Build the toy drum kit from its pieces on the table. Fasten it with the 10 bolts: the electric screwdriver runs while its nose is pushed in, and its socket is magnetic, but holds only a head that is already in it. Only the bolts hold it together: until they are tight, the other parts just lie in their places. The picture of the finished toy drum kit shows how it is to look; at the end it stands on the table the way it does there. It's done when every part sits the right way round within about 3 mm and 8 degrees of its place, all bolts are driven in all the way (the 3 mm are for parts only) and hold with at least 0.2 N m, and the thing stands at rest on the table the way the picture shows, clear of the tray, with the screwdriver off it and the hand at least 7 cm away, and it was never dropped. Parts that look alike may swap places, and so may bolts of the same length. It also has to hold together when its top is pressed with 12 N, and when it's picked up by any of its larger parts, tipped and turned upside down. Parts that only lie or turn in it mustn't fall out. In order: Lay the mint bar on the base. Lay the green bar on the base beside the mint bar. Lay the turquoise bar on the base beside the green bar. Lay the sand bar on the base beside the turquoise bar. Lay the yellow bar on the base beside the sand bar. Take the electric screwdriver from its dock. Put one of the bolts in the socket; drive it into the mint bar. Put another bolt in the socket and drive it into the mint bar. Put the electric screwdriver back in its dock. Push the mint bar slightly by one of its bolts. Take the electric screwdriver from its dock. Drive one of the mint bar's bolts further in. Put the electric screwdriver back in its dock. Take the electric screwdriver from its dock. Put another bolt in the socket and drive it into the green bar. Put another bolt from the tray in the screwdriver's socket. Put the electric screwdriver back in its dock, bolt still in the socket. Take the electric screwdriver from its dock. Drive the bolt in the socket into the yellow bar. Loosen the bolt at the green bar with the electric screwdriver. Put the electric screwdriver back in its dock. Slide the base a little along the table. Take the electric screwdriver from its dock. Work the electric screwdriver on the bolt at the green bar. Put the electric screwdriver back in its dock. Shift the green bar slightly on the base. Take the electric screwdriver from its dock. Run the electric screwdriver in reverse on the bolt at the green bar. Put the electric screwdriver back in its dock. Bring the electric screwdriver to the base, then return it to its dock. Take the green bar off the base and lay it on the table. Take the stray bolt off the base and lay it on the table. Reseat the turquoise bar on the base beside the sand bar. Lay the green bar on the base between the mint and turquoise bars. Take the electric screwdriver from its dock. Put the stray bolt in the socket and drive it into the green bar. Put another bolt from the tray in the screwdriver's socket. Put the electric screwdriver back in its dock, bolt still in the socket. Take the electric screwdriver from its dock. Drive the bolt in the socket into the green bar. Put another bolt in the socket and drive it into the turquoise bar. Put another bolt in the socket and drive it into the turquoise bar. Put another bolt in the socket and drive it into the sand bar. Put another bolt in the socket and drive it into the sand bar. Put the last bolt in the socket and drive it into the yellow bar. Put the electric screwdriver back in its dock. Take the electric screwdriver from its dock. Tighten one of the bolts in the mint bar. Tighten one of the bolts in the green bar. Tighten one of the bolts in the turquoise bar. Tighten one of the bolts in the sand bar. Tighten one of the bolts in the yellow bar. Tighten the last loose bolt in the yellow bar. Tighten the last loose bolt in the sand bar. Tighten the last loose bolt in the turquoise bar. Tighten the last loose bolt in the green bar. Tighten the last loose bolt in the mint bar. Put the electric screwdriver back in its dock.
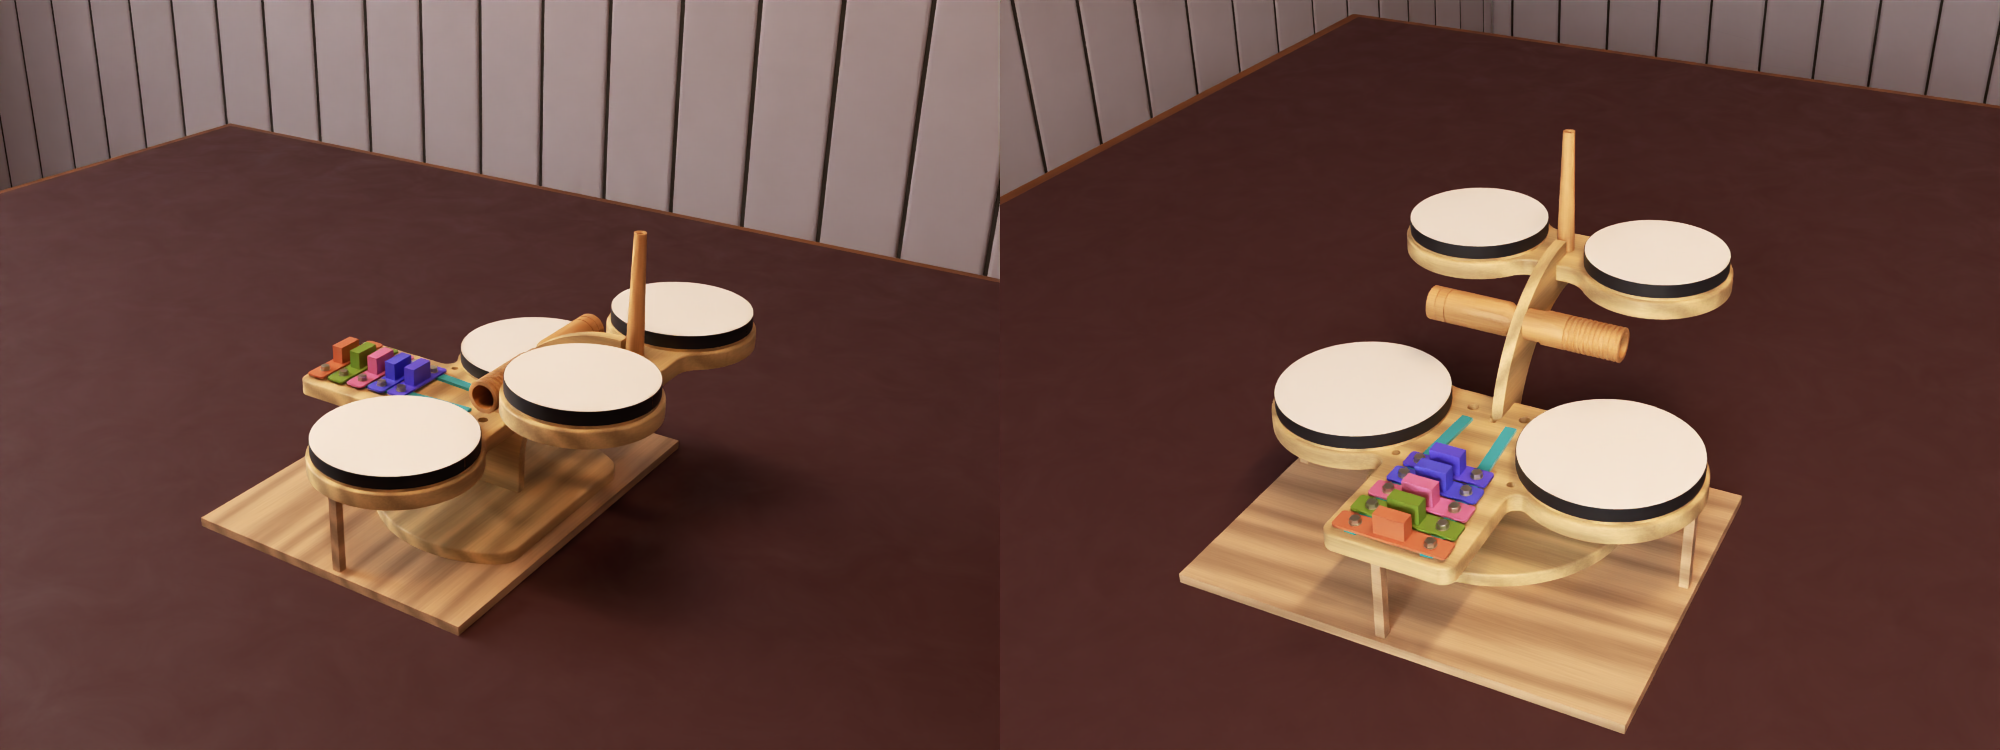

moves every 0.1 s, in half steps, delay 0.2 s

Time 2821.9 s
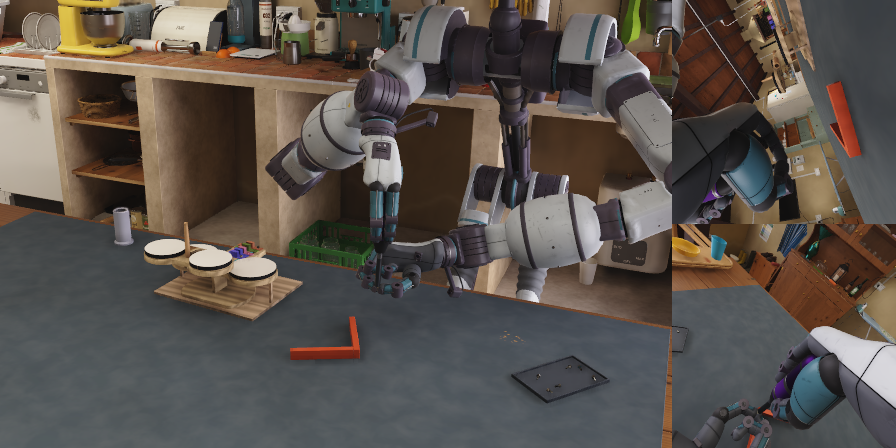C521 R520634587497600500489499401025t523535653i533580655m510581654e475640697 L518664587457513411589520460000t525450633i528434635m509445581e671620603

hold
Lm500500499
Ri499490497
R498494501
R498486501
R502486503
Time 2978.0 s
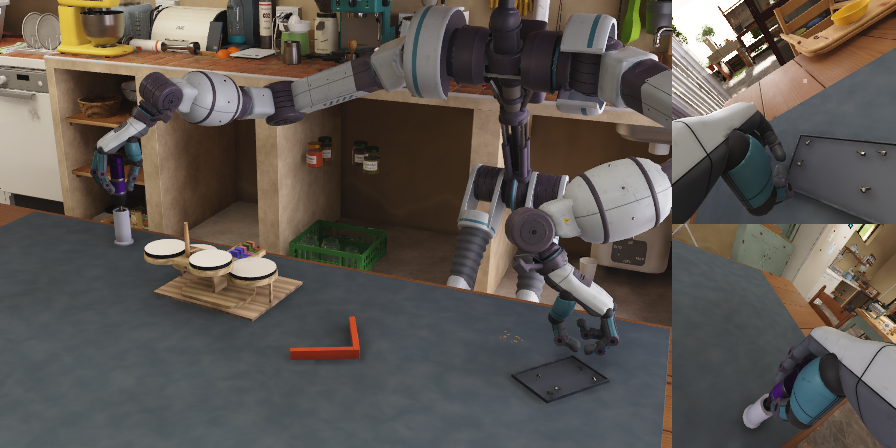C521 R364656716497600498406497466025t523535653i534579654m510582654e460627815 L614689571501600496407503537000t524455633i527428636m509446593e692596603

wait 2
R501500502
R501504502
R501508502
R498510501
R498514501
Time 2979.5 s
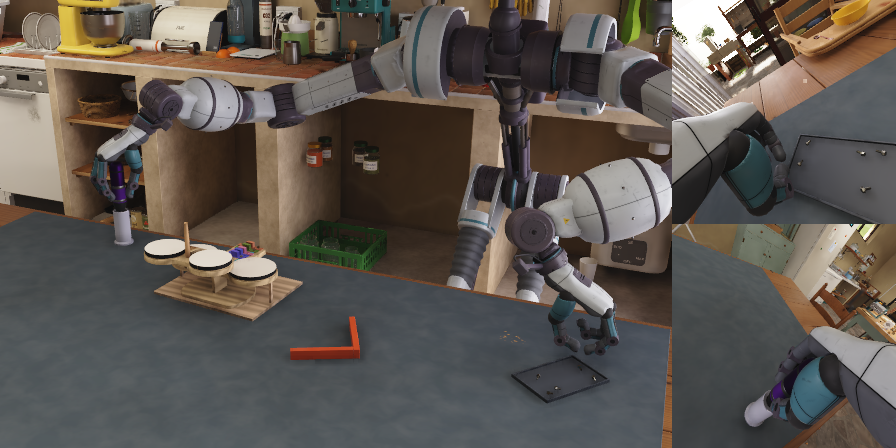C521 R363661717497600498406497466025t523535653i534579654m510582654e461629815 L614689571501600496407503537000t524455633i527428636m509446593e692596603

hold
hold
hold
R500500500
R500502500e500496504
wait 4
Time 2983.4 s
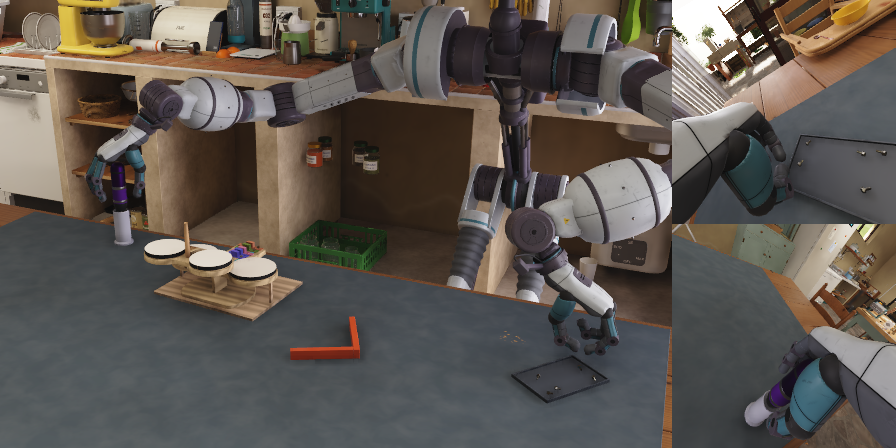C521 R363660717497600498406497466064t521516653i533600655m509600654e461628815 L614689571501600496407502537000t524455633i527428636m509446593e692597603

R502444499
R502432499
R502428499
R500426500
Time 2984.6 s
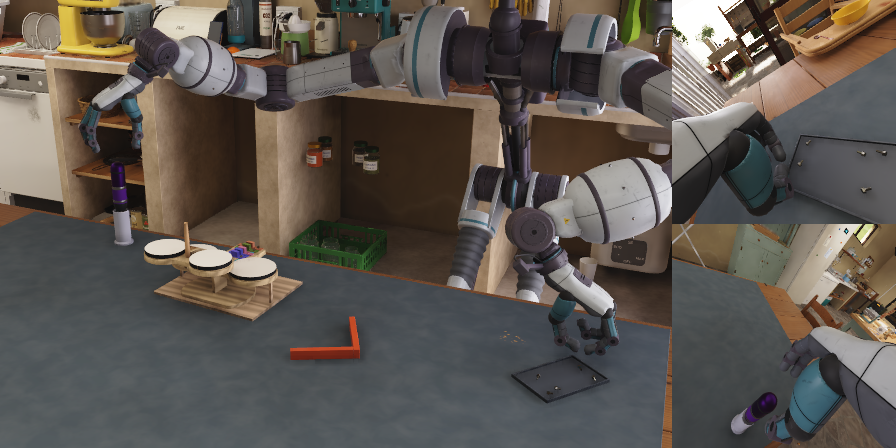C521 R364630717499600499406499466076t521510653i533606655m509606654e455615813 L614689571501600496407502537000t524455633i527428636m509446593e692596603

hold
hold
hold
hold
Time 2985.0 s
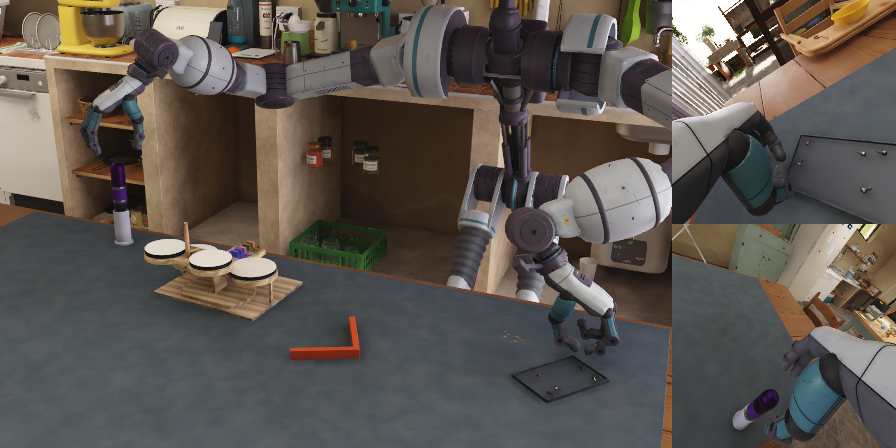C521 R364631718500600500406500466076t521510653i533606655m509606654e455614813 L614689571501600496407503537000t524455633i527428636m509446593e692596603

hold
hold
hold
hold
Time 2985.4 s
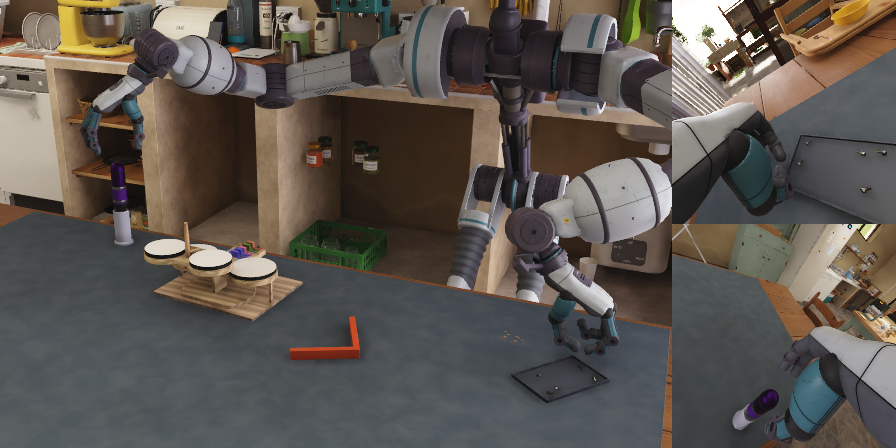C521 R364631718500600500406500466076t521510653i533606655m509606654e455614813 L614689571501600496407502537000t524455633i527428636m509446593e692596603

hold
Re502516492
Re504532483
Re502540477
Re503540475
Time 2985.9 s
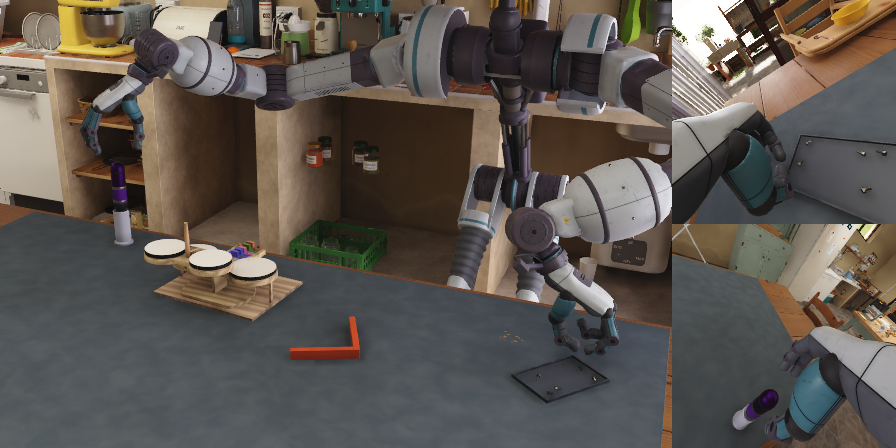C521 R364631718500600500406500466076t521510653i533606655m509606654e455617812 L614689571501600496407502537000t524455633i527428636m509446593e691596603

Re504540472
Re504538472
Re504538472
hold
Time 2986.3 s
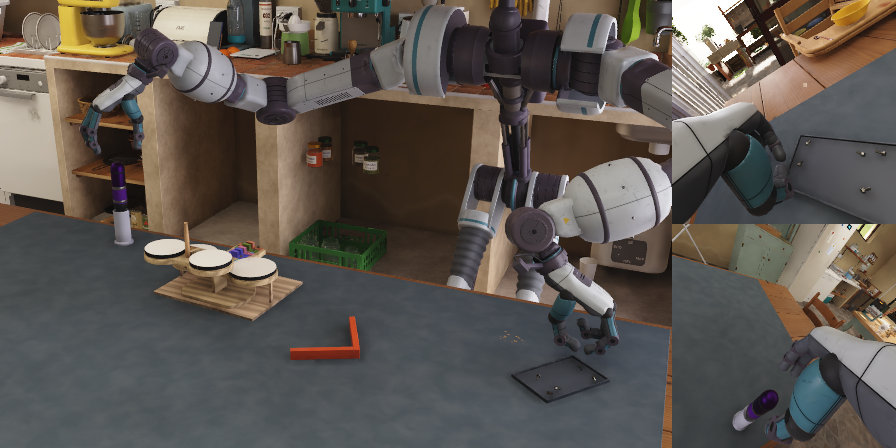C521 R364631718500600500406500466076t521510653i533606655m509606654e456626806 L614689571501600496407503537000t524455633i527428636m509446593e691596603

hold
hold
hold
hold
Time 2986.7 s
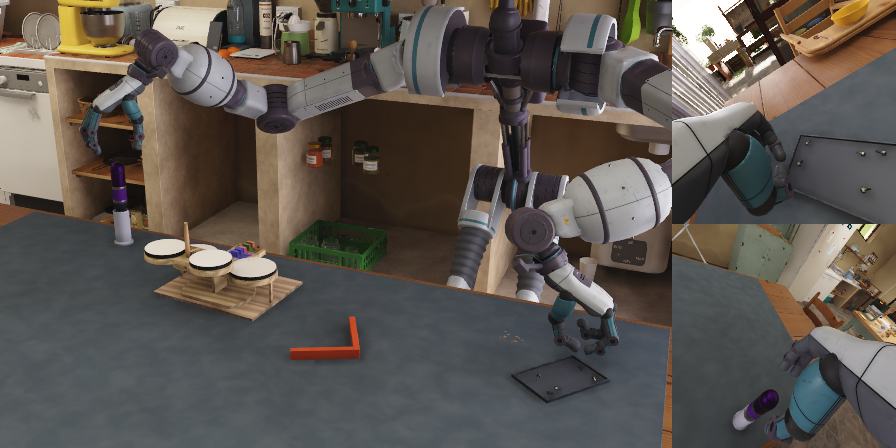C521 R364631718500600500406500466076t521510653i533606655m509606654e456628804 L614689571501600496407502537000t524455633i527428636m509446593e692596603

hold
hold
hold
hold
hold
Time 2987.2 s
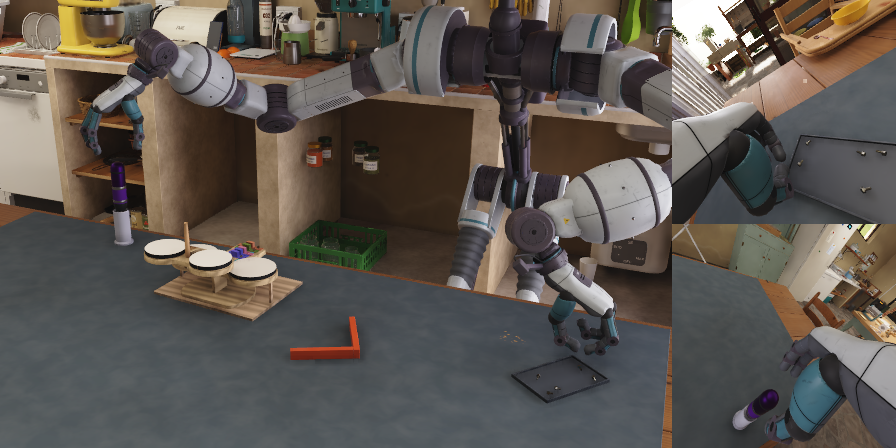C521 R364631718500600500406500466076t521510653i533606655m509606654e456628804 L614689571501600496407502537000t524455633i527428636m509446593e692596603

hold
hold
hold
hold
R500504500t500505500i500497500m500497500
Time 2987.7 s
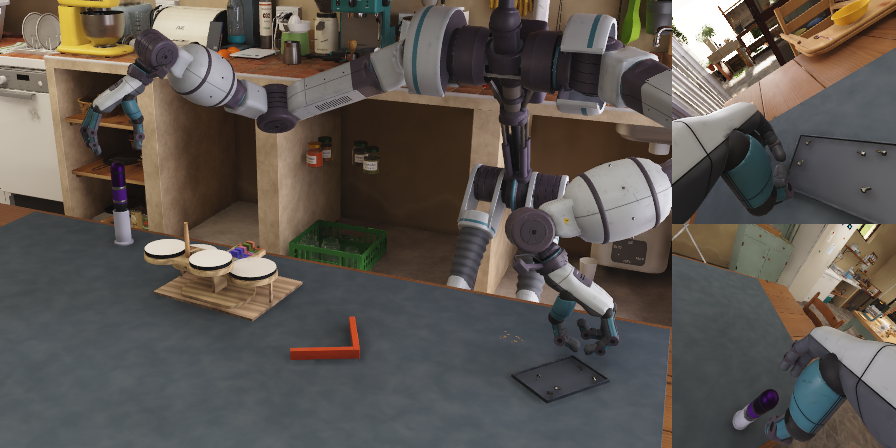C521 R364631718500600500406500466076t521510653i533606655m509606654e456628804 L614689571501600496407502537000t524455633i527428636m509446593e692596603

R501512497501500502500t500506500i500496500m500495500
R500524496i500496500
R497538495502500503500i500499500m500499500
R495550496t501510500i500496500m500496500
R495558496t501517498i500492499m500493499
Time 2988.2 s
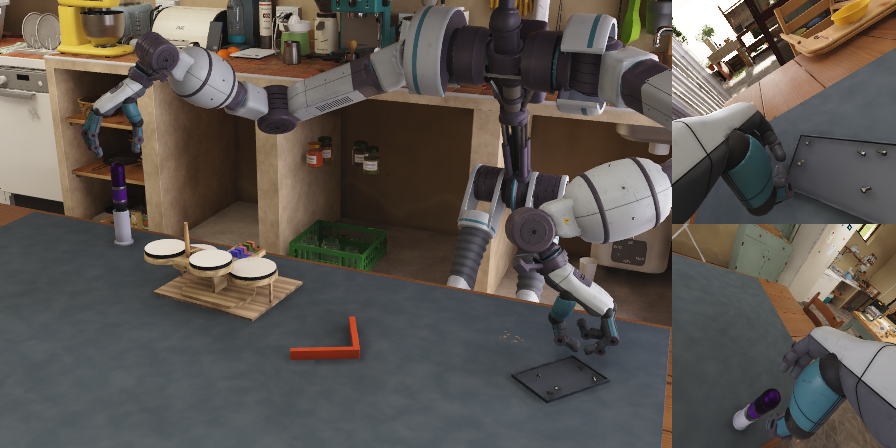C521 R364635717499600501406499466067t521515653i533602655m509602654e457631804 L614689571501600496407502537000t524455633i527428636m509446593e692596603

R499562498499500503500t501517498i500491499m500492499
R500564500t499492501i500502500m500502501
R501564502
R497564502t499487501
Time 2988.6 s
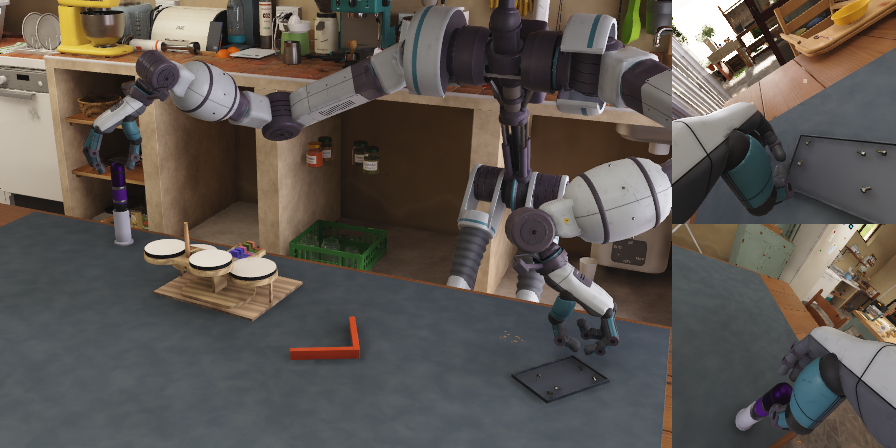C521 R363646716497600501406498466043t522531652i533594654m509595653e461637804 L614689571501600496407502537000t524455633i527428636m509446593e692596603

R495560503
R496548500
R497534499500500500500
R502524499
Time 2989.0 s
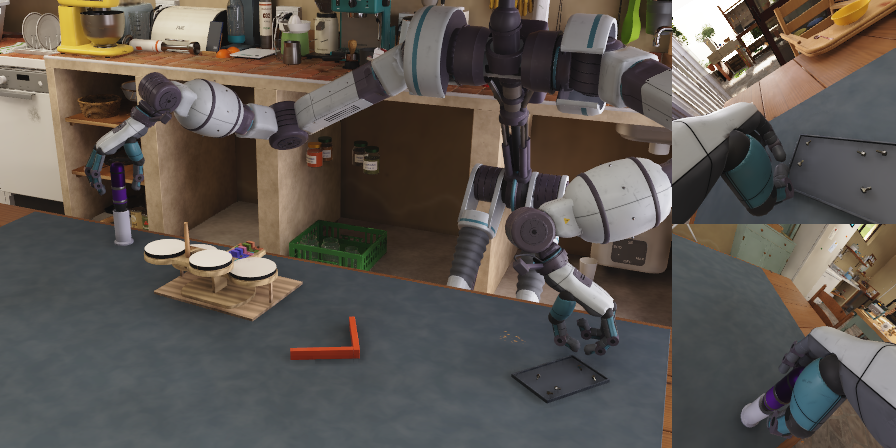C521 R363659717497600501406498466064t521516653i533600655m509600655e464642805 L614689571501600496407502537000t524455633i527428636m509446593e692596603

R503516501
R503510501
R502506499
hold
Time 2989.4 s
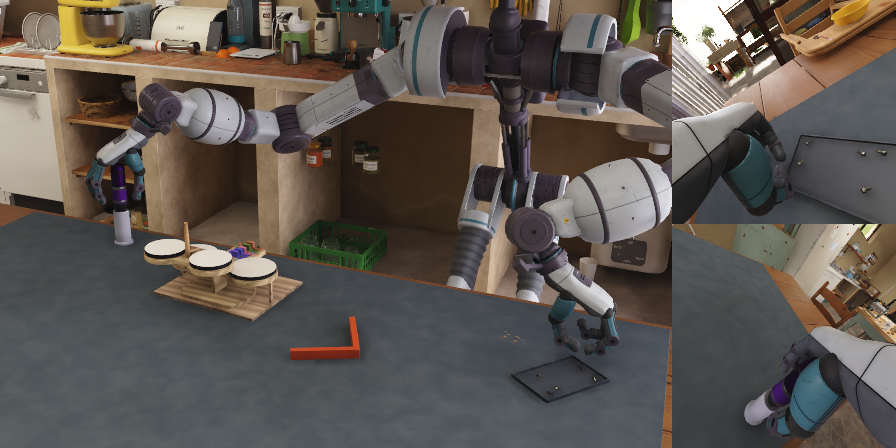C521 R363664717497600501406498466064t521516653i533600655m509600655e465644805 L614689571501600496407502537000t524455633i527428636m509446593e692596603

R500502500
hold
hold
hold
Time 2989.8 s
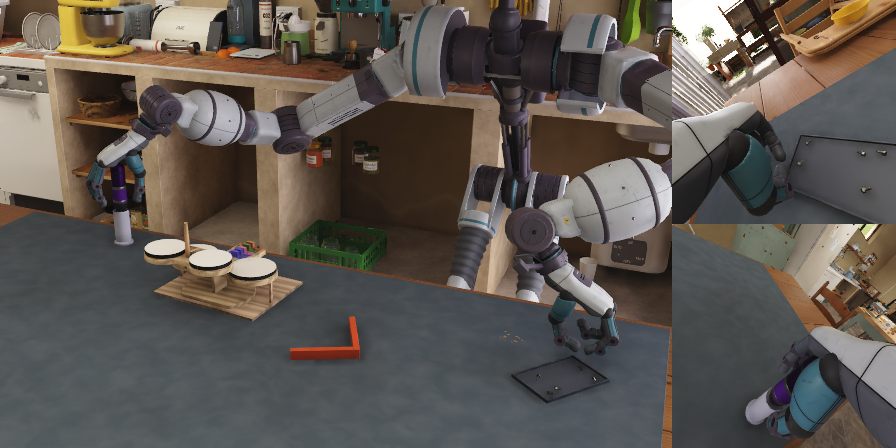C521 R363665717497600501406498466064t521516653i533600655m509600655e465644805 L614689571501600496407502537000t524455633i527428636m509446593e692596603

hold
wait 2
R500504500
hold
hold
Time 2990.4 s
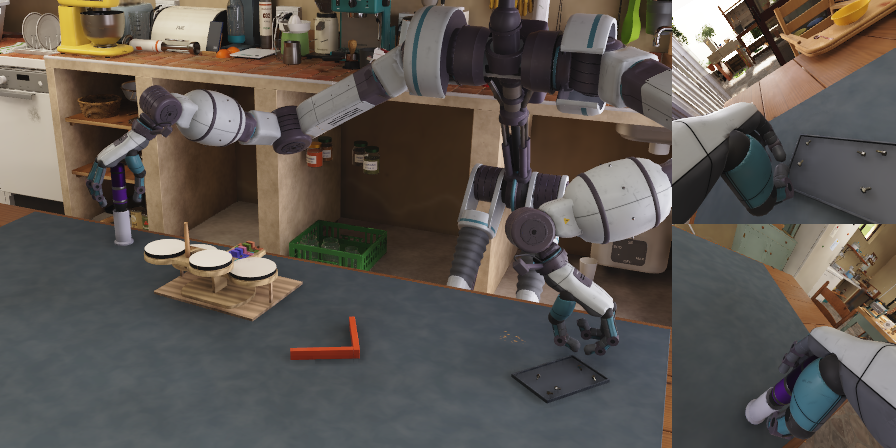C521 R363665717497600501406498466064t521516653i533600655m509600655e465644805 L614689571501600496407502537000t524455633i527428636m509446593e692596603

hold
hold
hold
hold
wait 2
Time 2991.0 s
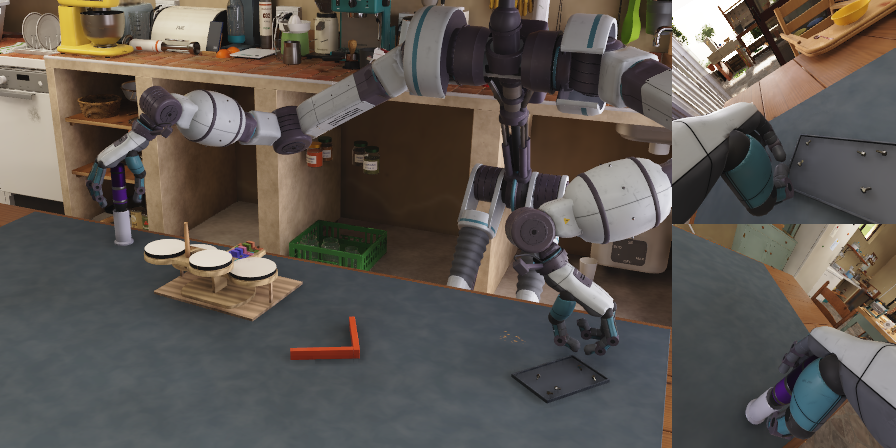C521 R363665717497600501406498466064t521516653i533600655m509600655e465644805 L614689571501600496407502537000t524455633i527428636m509446593e692596603

Rt500504500i500497500m500496500
Rt500506500i500495500m500495500
Rm500495500
Ri500499500m500498499
Rt501509499i500496500m500495499
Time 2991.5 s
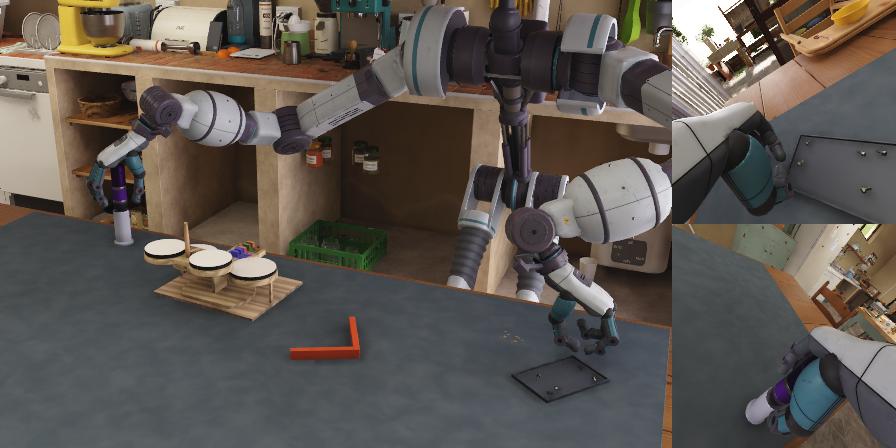C521 R363665717497600501406498466053t521522653i533596655m509595655e465644805 L614689571501600496407502537000t524455633i527428636m509446593e692596603

Rt501516498i500492499m500492498
Rt502520497i499489499m500490498
Rt502523494i499487498m500487497
R499500498t501515496i499492499m500493499
Rt499491501i501505501m500506502
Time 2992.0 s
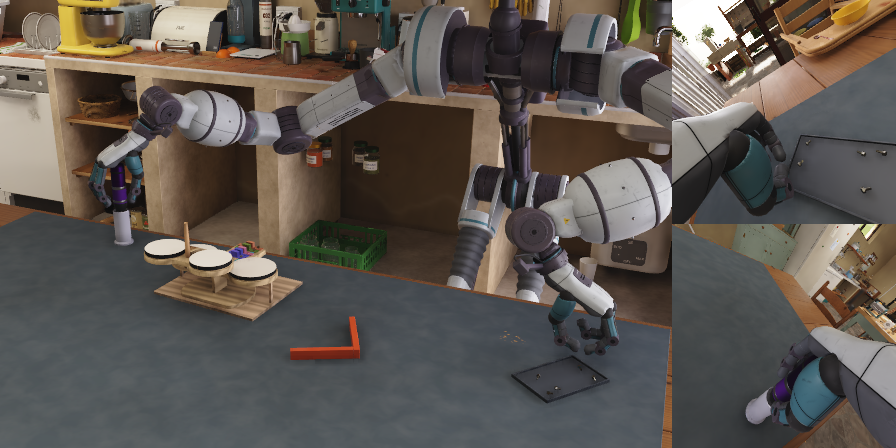C521 R363665717497600501406498466032t522534652i533586654m509586652e465644805 L614689571501600496407502537000t524455633i527428636m509446593e692596603

Rt499489502i501507502m501509503
Rt499495501i501504501m500504502
Rt500506500i500497500m500497500
Rt501515498i500493499m500492499
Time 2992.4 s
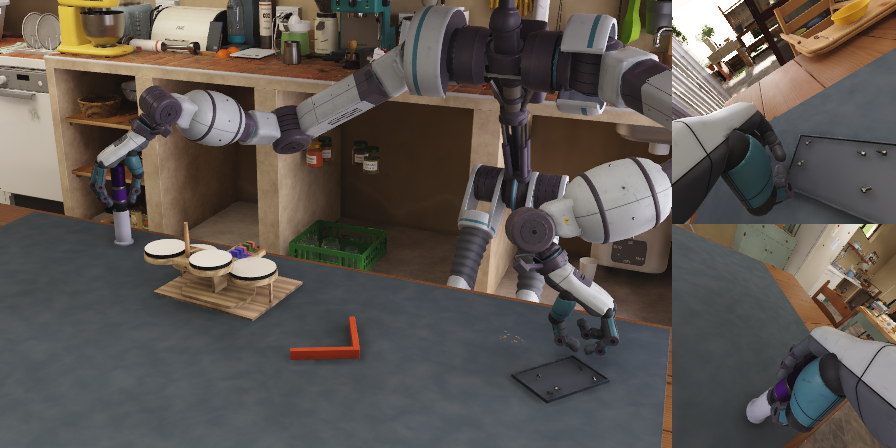C521 R363665717498600501406498466042t521527653i533589655m509589654e465644804 L614689571501600496407502537000t524455633i527428636m509446593e692596603

Rt501518496i499492498m500491497
Rt500498500i500499500m500500501
Rt500499500i500502501m500502501
Rt500505499i500500501m500499500
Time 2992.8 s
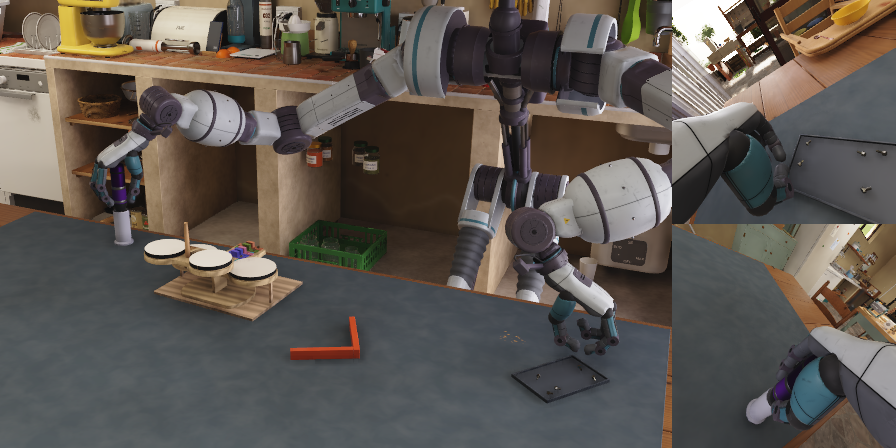C521 R363665717498600501406498466028t522534653i533582654m509582653e465644804 L614689571501600496407502537000t524455633i527428636m509446593e692596603

Rt501513497i500495499m500494498
Rt501515497i500494498m500494498
Rt502520495i499492498m499492498
Ri499494498
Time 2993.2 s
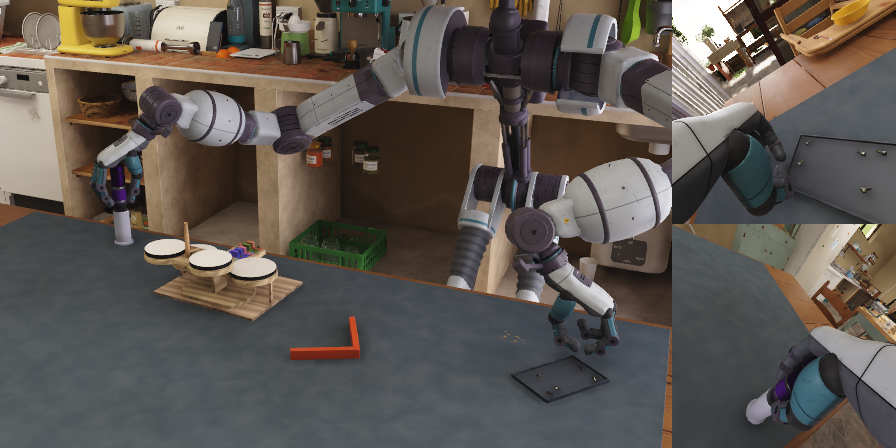C521 R363665717497600501406498466028t522534653i533581654m509582654e465644804 L614689571501600496407502537000t524455633i527428636m509446593e692596603

Ri499493498m500492497
Rt501518496m500493498
Rt501516496i499495499m500494498
Rt501515496
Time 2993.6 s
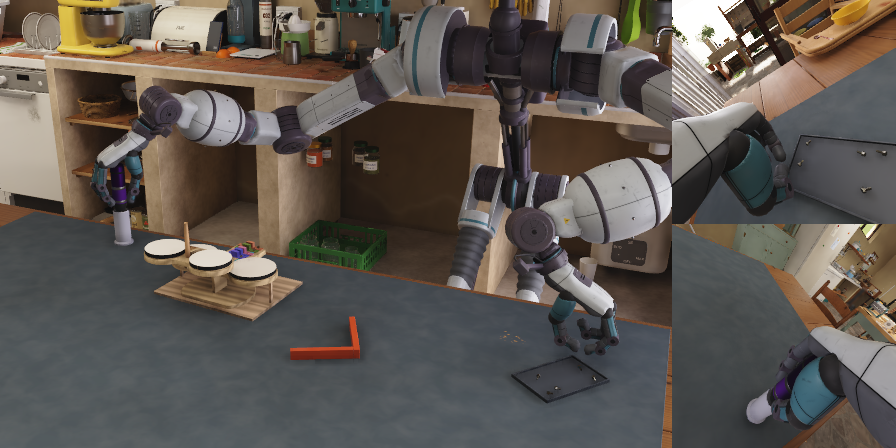C521 R363665717498600501406498466026t522534653i533581654m509581654e465644804 L614689571501600496407502537000t524455633i527428636m509446593e692596603

Rt501514496i499496499m500495498
Rt500512497m500496498
Rt500511497i500497499
Rt501514497i500496499m500495498
Rt502524493i499491498m500490497
Rt503529491i498488497m499488496
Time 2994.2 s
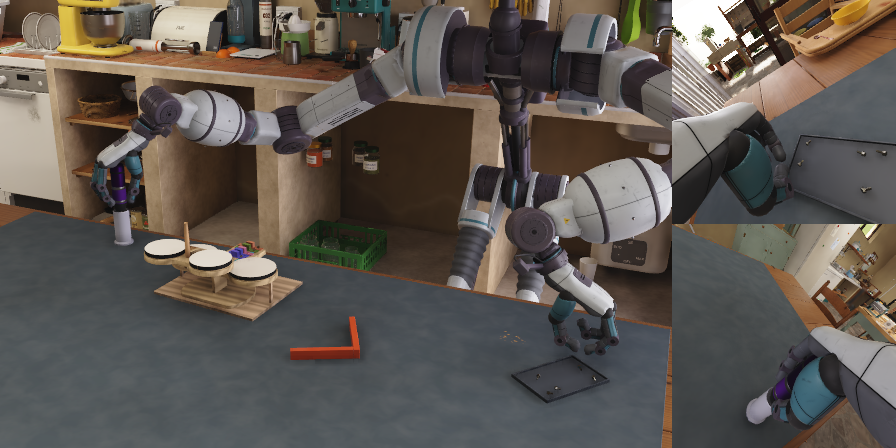C521 R363665717498600501406498466027t522534653i533581654m509581654e465644804 L614689571501600496407502537000t524455633i527428636m509446593e692596603

Rm499487495
Rt502530490i498488496m499487495
hold
hold
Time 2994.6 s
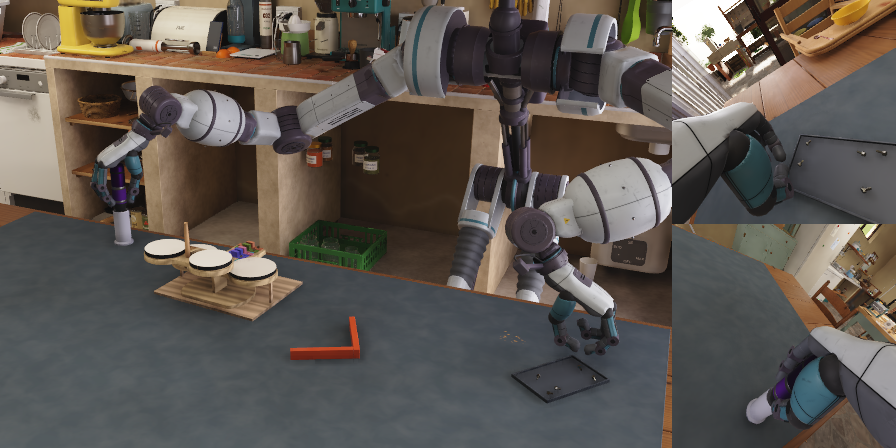C521 R363665717498600501406498466025t522535653i533580654m508581654e465644804 L614689571501600496407502537000t524455633i527428636m509446593e692596603

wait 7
R500498500
R500496500
R502488499
R502478499i499488497
R502466499t502529490
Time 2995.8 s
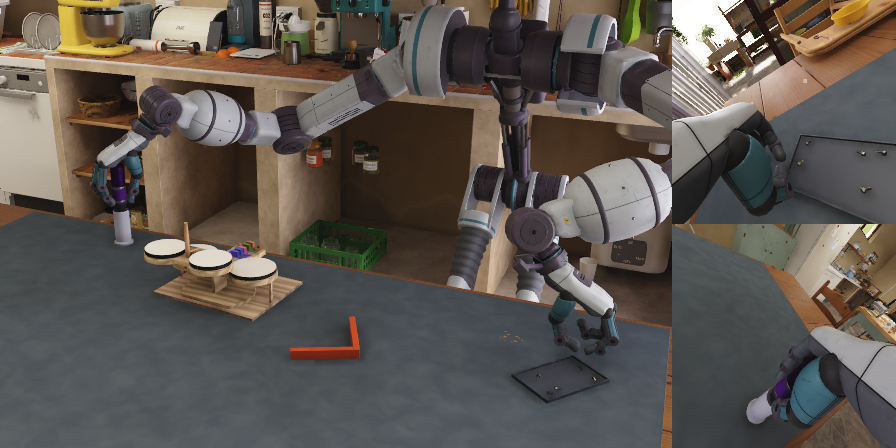C521 R363665717498600501406498466025t522535653i533580654m508581654e465644805 L614689571501600496407503537000t524455633i527428636m509446593e692597603

R503454498
R502448499t502528490
R497444499t502527491i498489497
R497438499m500488496
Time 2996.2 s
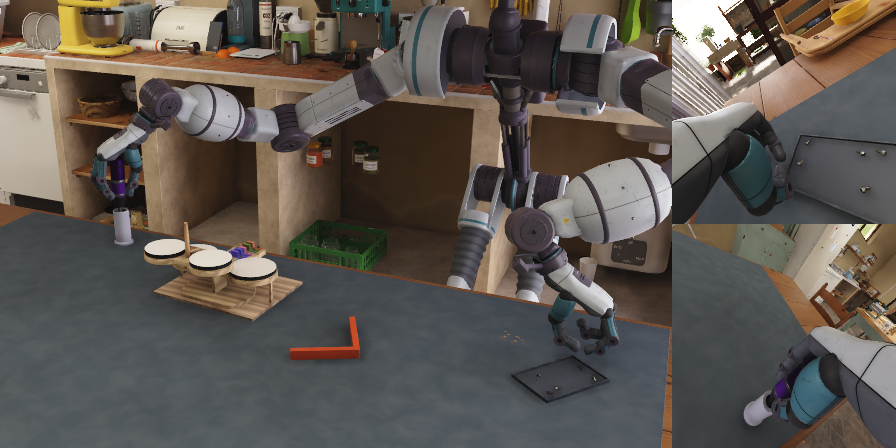C521 R364658716497600501406498466025t522535653i534580654m508581654e463641804 L614689571501600496407503537000t524455633i527428636m509446593e692596603

R500432500
R508436497500496500500t501526492i499489497
R519442493500492500500t501525492i499490497
R539454480500486500500
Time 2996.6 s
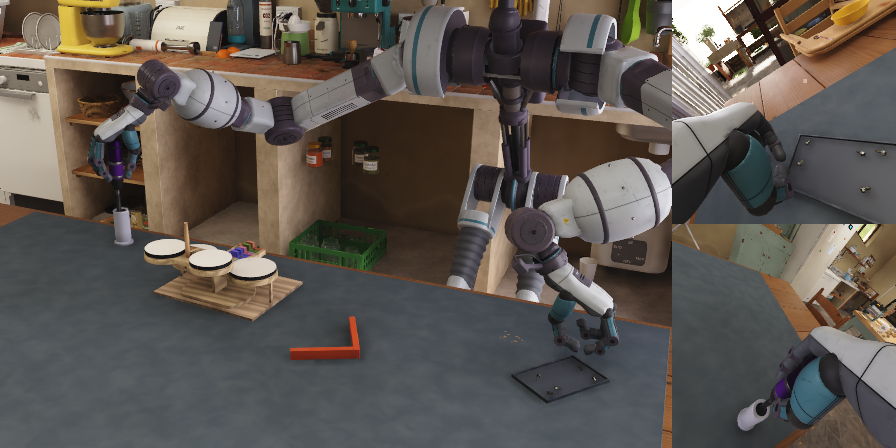C521 R364644716497600501406497465025t522535653i534580654m509581654e460635804 L614689571501600496407503537000t524455633i527428636m509446593e692596603

R559466466502478499500t501524492m500489495
R576482455501470497500
R586490453501466497500
R588498452499466498500t501525492
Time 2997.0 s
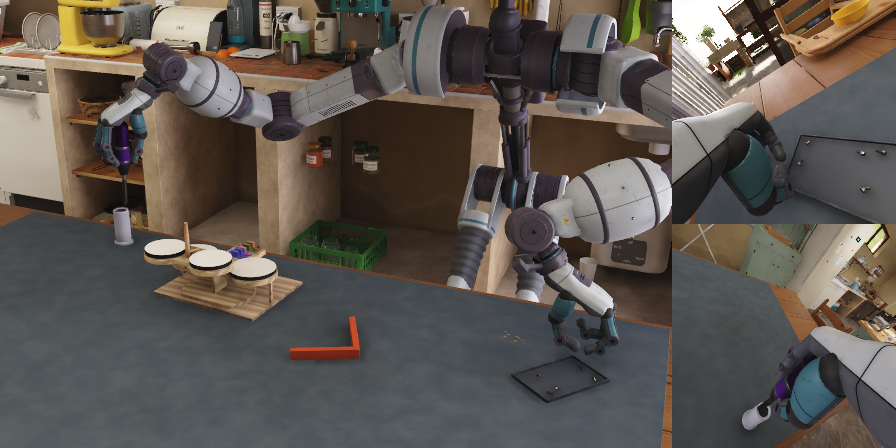C521 R373637711497600501411498455025t521535653i534580654m509581654e459635804 L614689571501600496407503537000t524455633i527428636m509446593e692596603

R584496450499466498500i498490497m499488496
R585500447500466496500t502526492
R589502447500464496500
R590506444501464497500
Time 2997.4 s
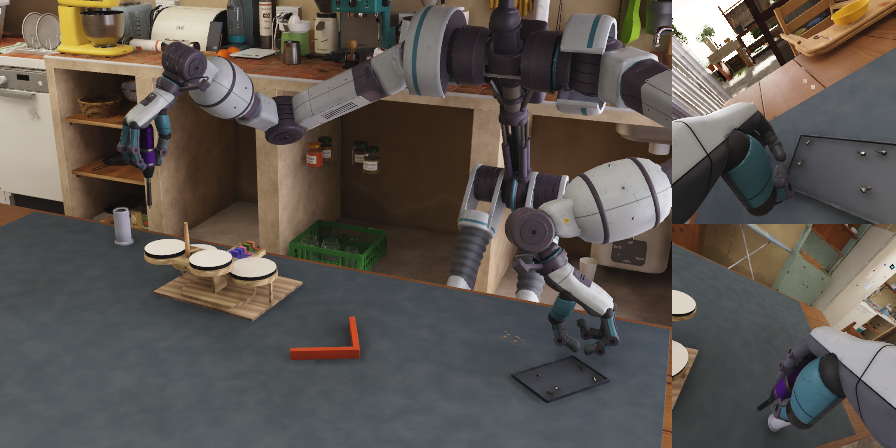C521 R390636701497600500425498434025t521535653i534580654m509581654e461637805 L614689571501600496407503537000t524455633i527428636m509446593e692596603

R588506445501464497500t502525492
R589506442500464496500
R589506442498462497500
R589506442499462498500
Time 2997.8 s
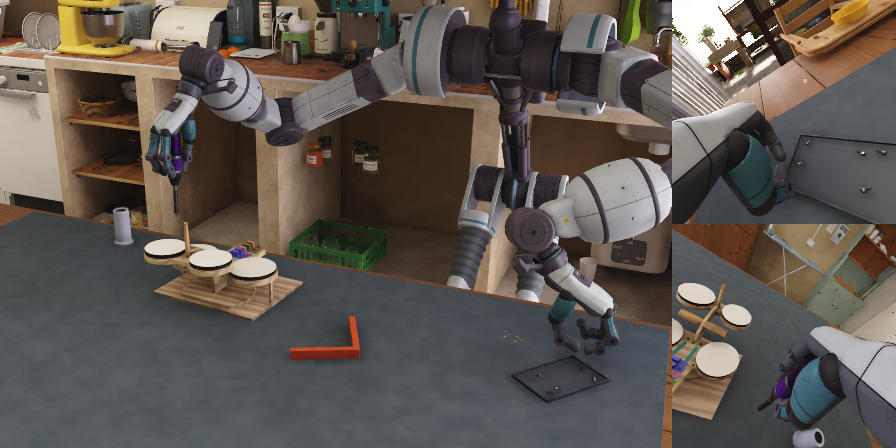C521 R411638688498600501447500415025t521535653i534580654m508581654e461638803 L614689571501600496407503537000t524455633i527428636m509446593e691596603

R588506445501464497500
R588508448500466496500
R586510449498466497500
R576512455499470498500
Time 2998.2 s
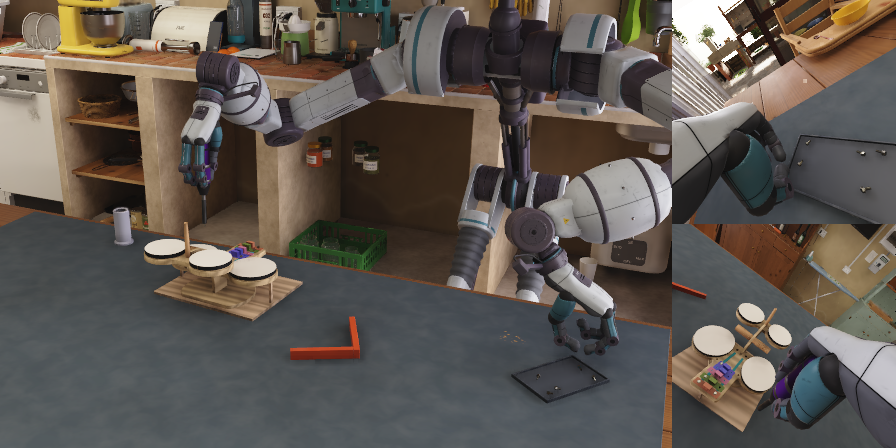C521 R428639678499600501467501405025t521535653i534580654m508581654e459637799 L614689571501600496407503537000t524455633i527428636m509446593e691596603

R562508464499476498500
R540506477501484497500t502524492
R520502487499490498500e502510487
R507500496499496498500
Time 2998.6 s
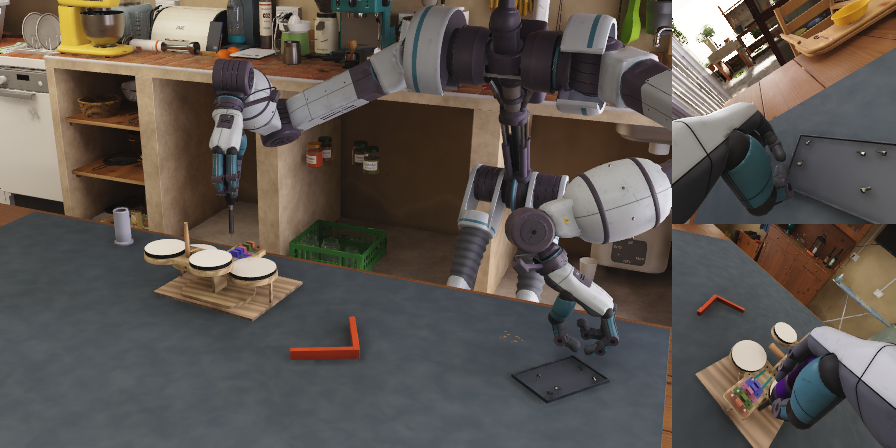C521 R443642669499600502487501401025t521535653i534580654m508581654e457637795 L614689571501600496407503537000t524455633i527428636m509446593e691596603

Rt502525492
R500498500499500498500
hold
hold
